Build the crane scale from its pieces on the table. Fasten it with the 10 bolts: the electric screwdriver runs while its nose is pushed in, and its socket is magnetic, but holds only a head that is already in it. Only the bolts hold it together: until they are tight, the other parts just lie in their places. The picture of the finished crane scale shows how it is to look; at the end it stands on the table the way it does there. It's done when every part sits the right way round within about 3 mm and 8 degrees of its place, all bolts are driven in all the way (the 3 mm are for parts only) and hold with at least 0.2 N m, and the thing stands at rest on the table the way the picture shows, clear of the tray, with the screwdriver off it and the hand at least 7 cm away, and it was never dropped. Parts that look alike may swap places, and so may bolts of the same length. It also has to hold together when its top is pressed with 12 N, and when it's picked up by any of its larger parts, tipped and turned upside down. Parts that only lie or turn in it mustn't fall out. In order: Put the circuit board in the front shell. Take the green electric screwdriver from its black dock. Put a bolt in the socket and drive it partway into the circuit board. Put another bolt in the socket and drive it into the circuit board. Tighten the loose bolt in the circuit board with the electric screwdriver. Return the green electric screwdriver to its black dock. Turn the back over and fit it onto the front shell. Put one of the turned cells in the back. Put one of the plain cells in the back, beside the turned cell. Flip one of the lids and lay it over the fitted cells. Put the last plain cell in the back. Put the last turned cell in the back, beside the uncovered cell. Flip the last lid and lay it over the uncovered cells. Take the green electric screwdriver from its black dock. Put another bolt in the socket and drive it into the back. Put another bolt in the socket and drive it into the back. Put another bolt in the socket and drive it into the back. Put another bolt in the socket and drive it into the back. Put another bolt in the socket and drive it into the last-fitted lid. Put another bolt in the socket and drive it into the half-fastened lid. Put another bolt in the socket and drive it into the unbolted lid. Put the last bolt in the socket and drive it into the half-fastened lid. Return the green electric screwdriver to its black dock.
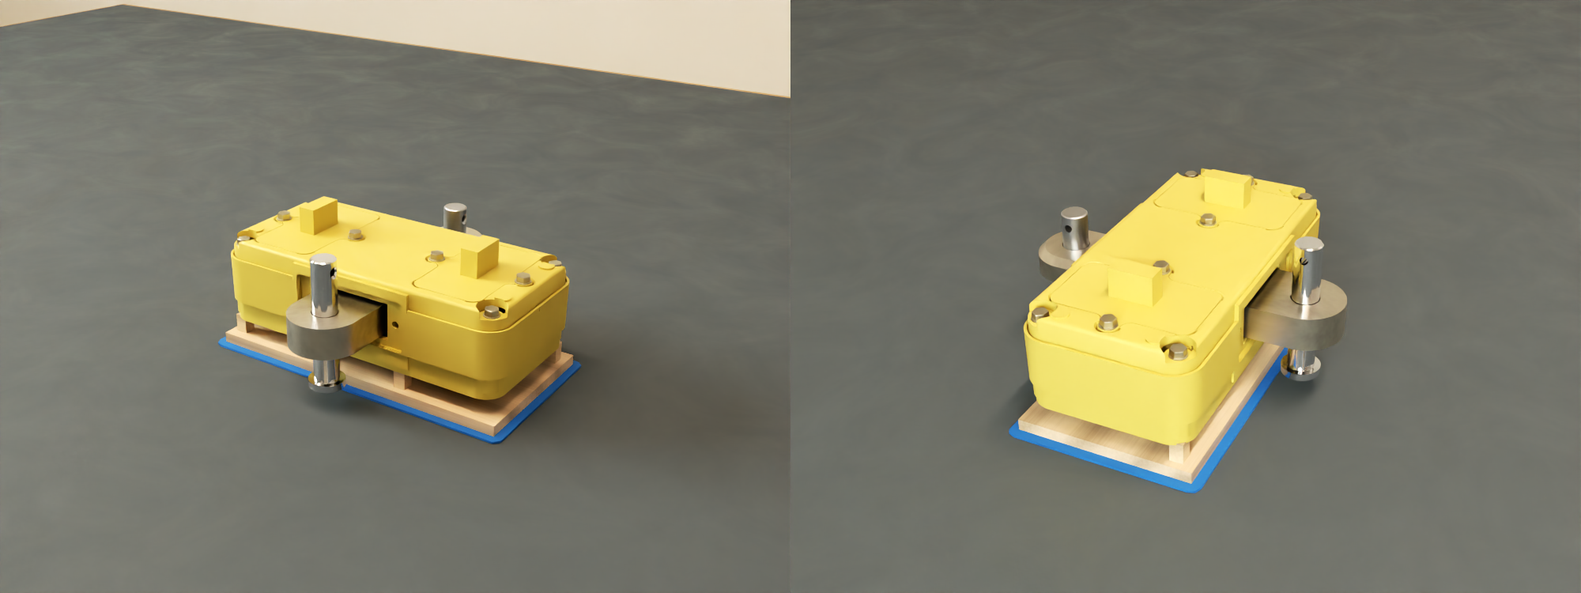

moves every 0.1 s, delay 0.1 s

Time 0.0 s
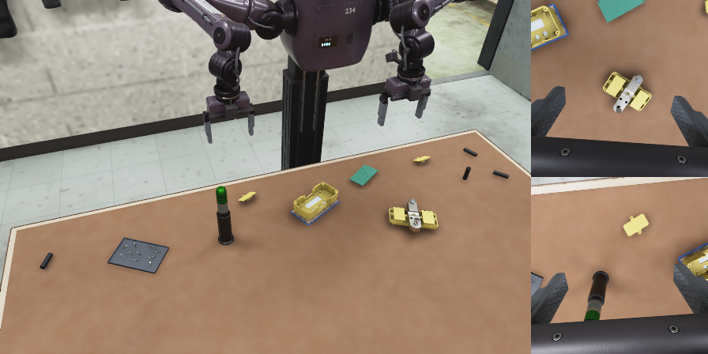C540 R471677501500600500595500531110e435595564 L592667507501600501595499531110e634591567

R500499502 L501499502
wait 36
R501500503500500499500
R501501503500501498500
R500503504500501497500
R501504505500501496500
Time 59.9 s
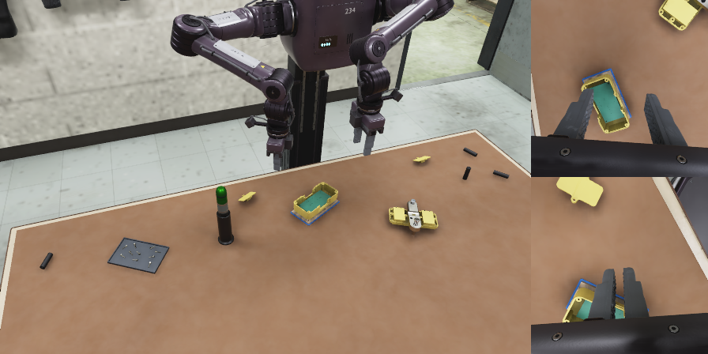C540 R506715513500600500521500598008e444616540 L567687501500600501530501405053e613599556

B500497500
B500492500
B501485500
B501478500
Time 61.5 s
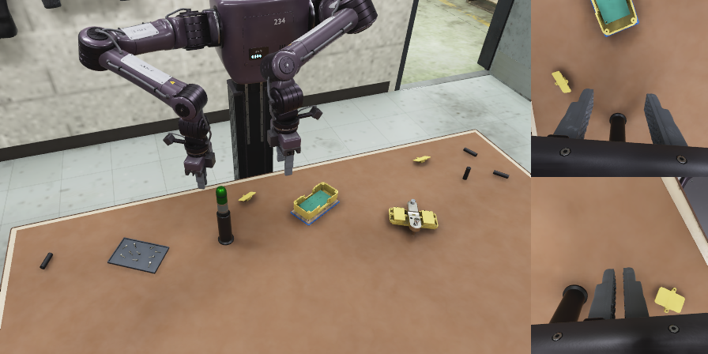C540 R446715490500600500522500598008e387616519 L507687478500600501530501405053e556599535

B502447500
B503450500
B503454499
B502459499
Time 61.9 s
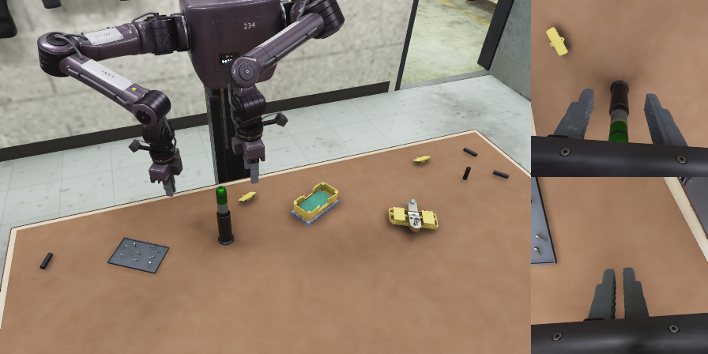C540 R424715482500600500522500598008e365616511 L485687470500600501530501405053e534599527

B502464500
B502470500
B501476500
B500483500
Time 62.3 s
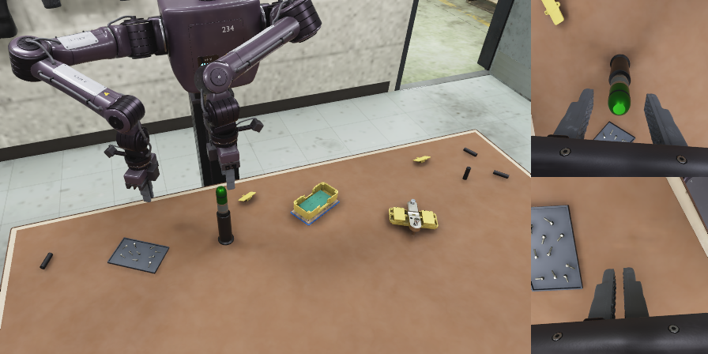C540 R409715477501600500522500598008e350616505 L470687465500600501530501404053e519599521

B500490500
hold
hold
hold
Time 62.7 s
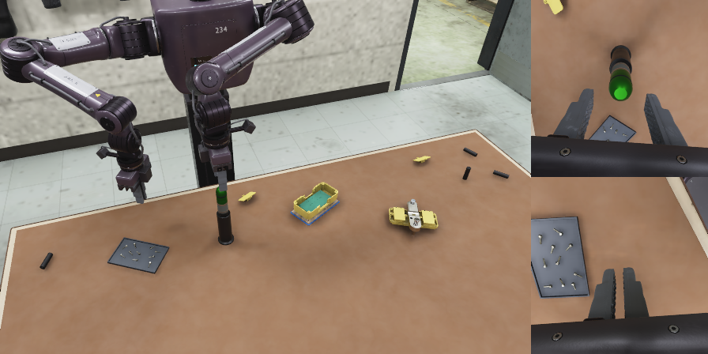C540 R406715476500600500522500598008e345616504 L467687464500600501530501404053e514599519

hold
hold
hold
hold
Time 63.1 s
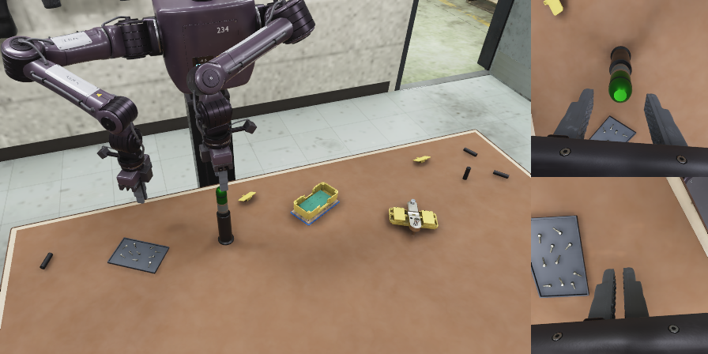C540 R406715476500600500522500598008e345616504 L467687464500600501530501404053e514599519

hold
hold
hold
hold
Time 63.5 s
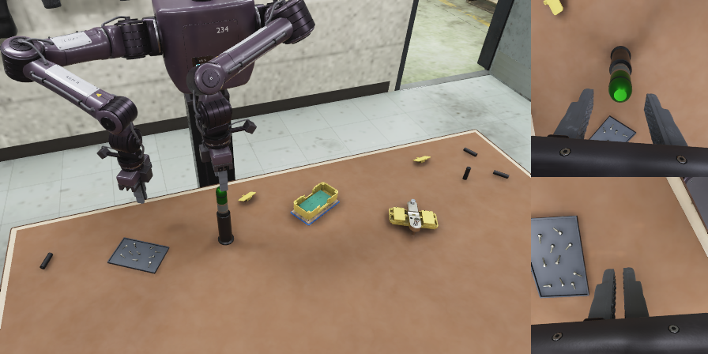C540 R406715476500600500522500598008e345616504 L467687464500600501530501404053e514599519

hold
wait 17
L499503501
L498509501500499500500e493503498
L498516501
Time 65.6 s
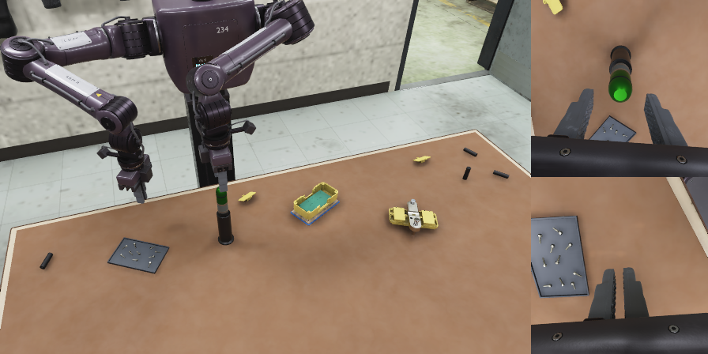C540 R406715476500600500522500598008e345616504 L467688464500600501530501405053e514600519

L499522501499499500503e493509497
L500527501
L501529501
L501529502
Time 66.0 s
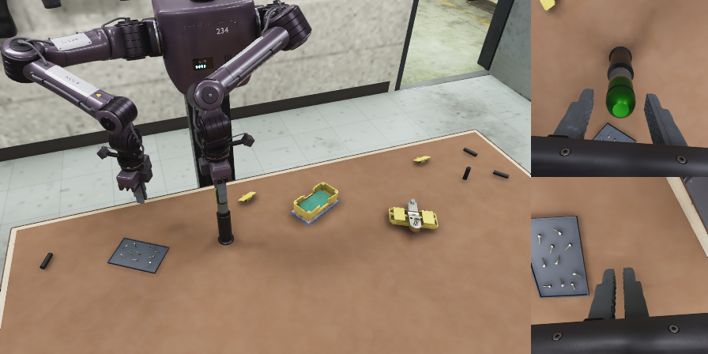C540 R406715476500600500522500598008e345617504 L466699463500600500531500405053e512603518

L500528502500500500496
L500522502
L501515502
L501510501
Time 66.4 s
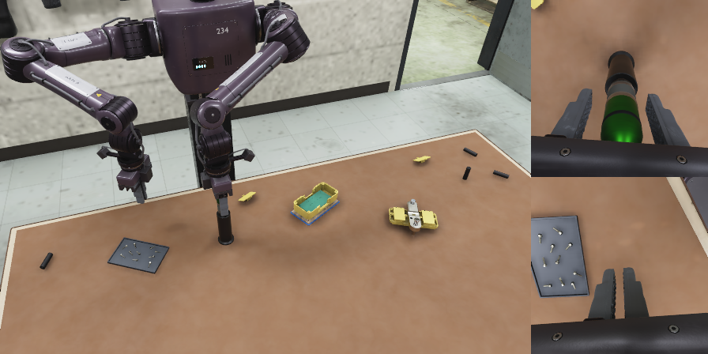C540 R406715476500600500522500598008e345617504 L466710464500600501531501405056e511610516

L500507501
L500504502
hold
hold
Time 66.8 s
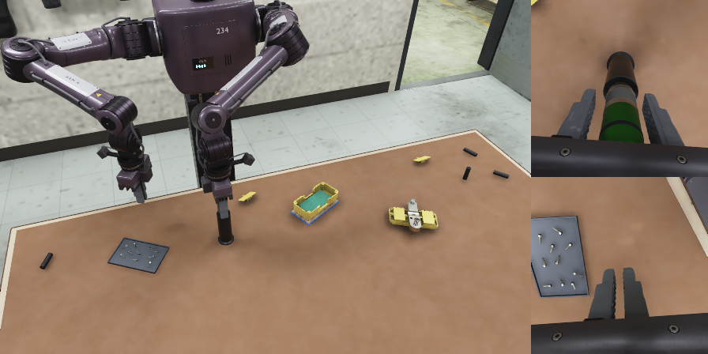C540 R406715476500600500522500598008e345617504 L466712463500600500531500405049e511613515

L501501502
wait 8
L502502502
L503503502
hold
hold
hold
hold
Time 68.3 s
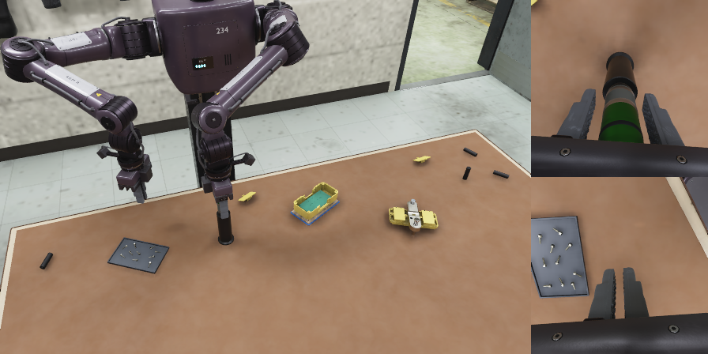C540 R406715476500600500522500598008e345617504 L466712463500600500531500405049e511613515

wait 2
L502503502500500500460
L502503502500500500460
L501503502500500500460
hold
L501503502500500500462
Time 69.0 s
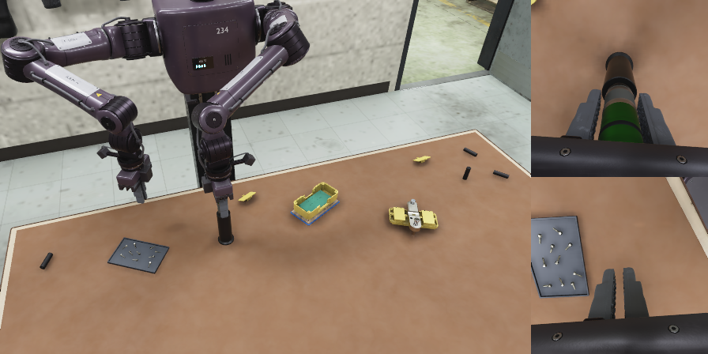C540 R406715476500600500522500598008e345617504 L466712463500600500531500405031e511613515

hold
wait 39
L501501502
R502500501500499500500 L501497502
R503499501 L500489502
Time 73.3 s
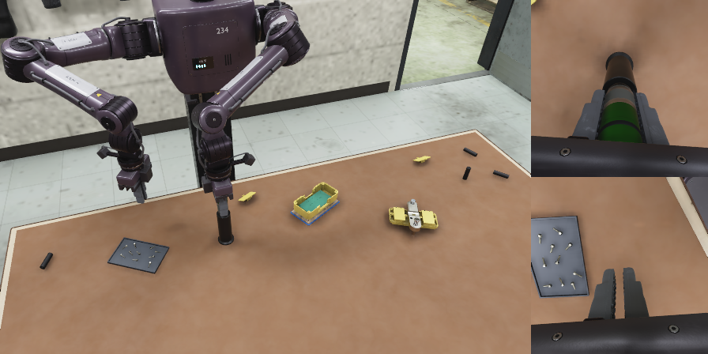C540 R406715476500600500522500598008e345617504 L466712463500600500531500405030e511613515

L500478502
L500469503e497482503
L502464503
R500500502 L502462502
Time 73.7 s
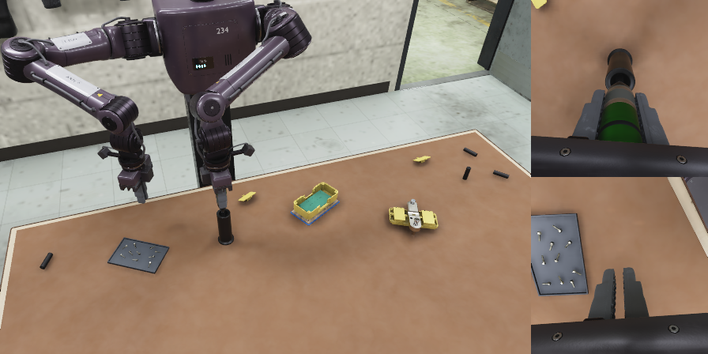C540 R407714476500600500521500598008e345617504 L466703463500600500531500405030e512608517

L501462501
L504464502
L508468505
L518478510
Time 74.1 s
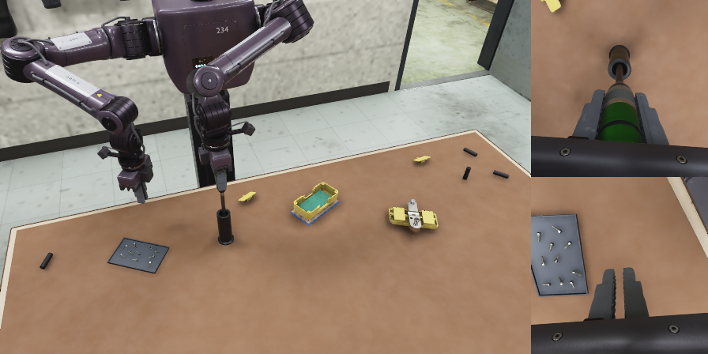C540 R407715476500600500521499598008e345617504 L467687463500600500531500405030e513599519

L532492517501500500500e529490509
L543501522
L546503523
L545503522
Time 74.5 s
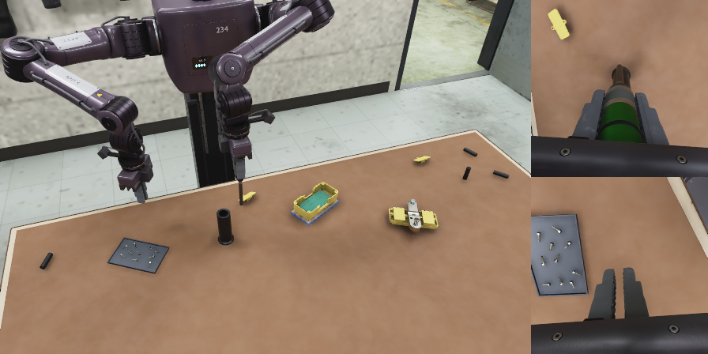C540 R407715476500600500521500598008e345616504 L482684471500600500531500405030e527594524

L545503522e536498519
L545503522
L545503523
L546502524
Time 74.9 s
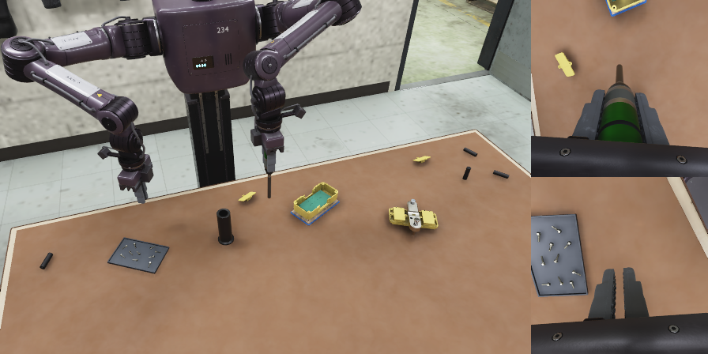C540 R407715476500600500521499598008e345616504 L501686480500600500531500405030e545593533

L546501524e530499528
L546500523
L545500522
L543502522
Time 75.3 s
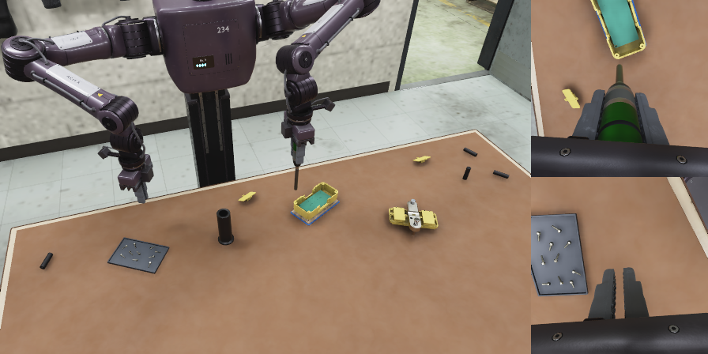C540 R407715476500600500521500598008e345616504 L521687490500600500531500405030e559593547

L541503521e519504528
L534503518
L523501513
L512500508
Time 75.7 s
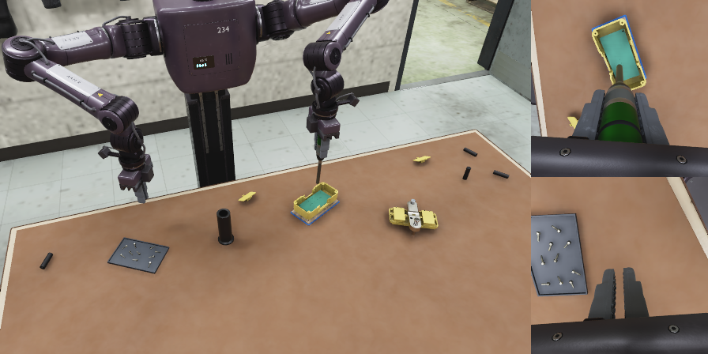C540 R407715476500600500521500598008e345616504 L538689498499600501531501405030e569596560

L504499504
hold
L500499501
hold
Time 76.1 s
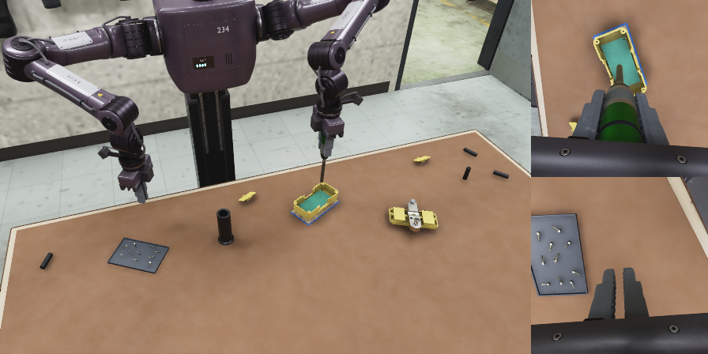C540 R407715476500600500521500598008e345616504 L540689499500600501531501405030e570596562

hold
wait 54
R498501498
R496503493499502500500
R494508485499505499500
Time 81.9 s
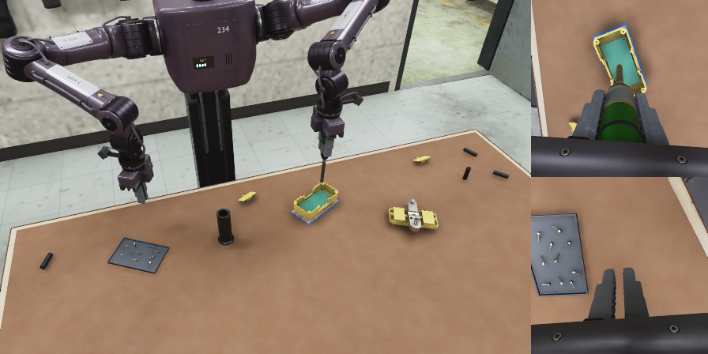C540 R407715476500600500521500598008e345617504 L540689499500600501531501405030e570597562

R491512477499508498500
R488516470499510498500e503511495
R486518466499512498500
R485520463499513498500
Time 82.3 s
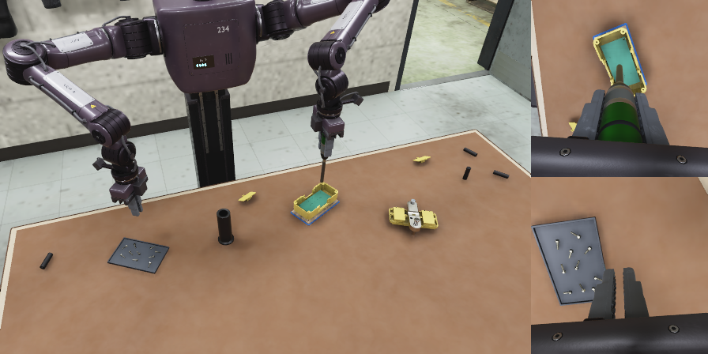C540 R403720466502600499532500595008e345619503 L540689499500600501531501405030e570596562

R485520462499512498500
R486520466498511498500
R488520472498509498500
R493517485499506499500
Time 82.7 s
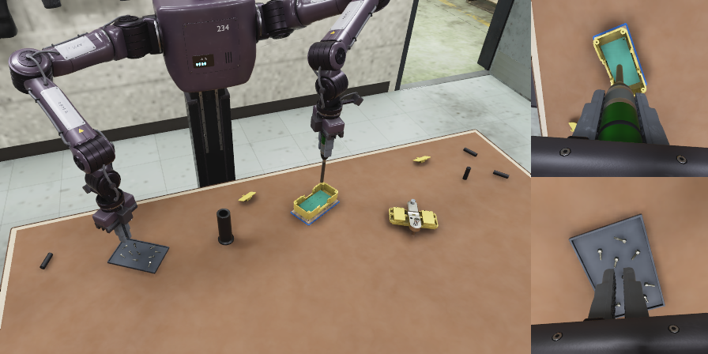C540 R397730449505600497549500587008e349623499 L540689499500600501531501405030e570596562

R498513496
R500507500
hold
hold
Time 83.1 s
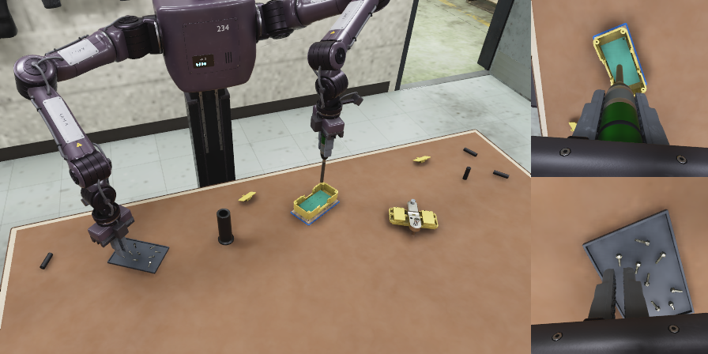C540 R395736445506600497553500584008e352626497 L540689499500600501531501405030e570596562

hold
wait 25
R500502501
R501507501
R501510501500501499500
